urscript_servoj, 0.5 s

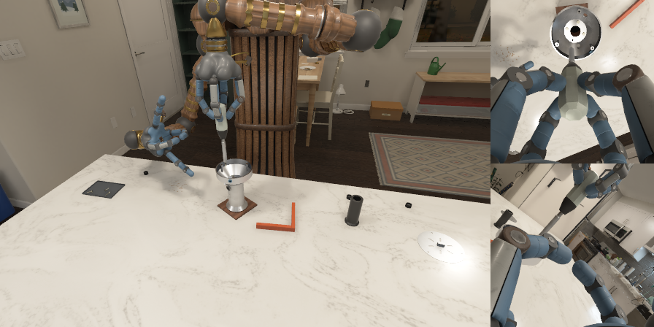R joints 89 23 -77 107 121 -71 18, 617 -210 1031, 33 91 23, 94 -34 0, 8, tips 0 -14 163, 146 0 157, 0 14 163, -146 0 157. L joints 20 99 -79 96 98 -98 -10, 651 -42 1142, 5 -2 -100, -5 100 -2, 27, tips 0 23 178, 22 -2 176, -3 -24 178, -25 2 178. Torso joints 290. Base. Camera 1384 189 1434, -83 -18 -53, -19 98 -5
servoj([1.5609, 0.3951, -1.3513, 1.8737, 2.1139, -1.2333, 0.3098]) # right
rq_move(244) # right
set_thumb([0.000, -0.014, 0.163]) # right
set_index([0.146, 0.000, 0.157]) # right
set_middle([0.000, 0.014, 0.163]) # right
set_ring([-0.146, 0.000, 0.157]) # right
servoj([0.3455, 1.7321, -1.3732, 1.6753, 1.7061, -1.7173, -0.1668]) # left
rq_move(219) # left
set_thumb([0.000, 0.023, 0.178]) # left
set_index([0.022, -0.002, 0.176]) # left
set_middle([-0.003, -0.024, 0.178]) # left
set_ring([-0.025, 0.002, 0.178]) # left
set_torso([0.290])
set_base([0.000, 0.000, 0.0000])

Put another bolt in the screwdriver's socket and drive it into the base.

servoj([1.5612, 0.3955, -1.3512, 1.8748, 2.1140, -1.2333, 0.3106]) # right
servoj([0.3676, 1.6717, -1.4309, 1.7112, 1.6486, -1.6644, -0.2138]) # left
rq_move(240) # left
set_thumb([0.001, 0.001, 0.165]) # left
set_index([-0.008, -0.001, 0.156]) # left
set_middle([-0.001, 0.006, 0.159]) # left
set_ring([0.006, 0.000, 0.160]) # left
set_base([0.000, 0.000, 0.0003])
